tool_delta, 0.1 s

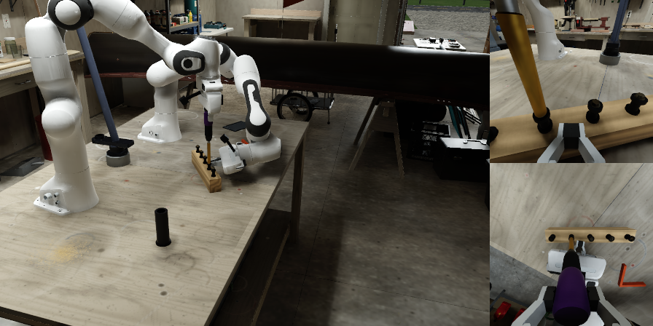R -129 475 1511, -1 100 -2, -33 1 95, 34. L -118 682 1543, -97 19 -15, -15 0 99, 0. Camera 1511, 1 40 92, 100 -2 0

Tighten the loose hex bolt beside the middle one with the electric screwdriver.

R500500503500500501490 L498500500500500500500
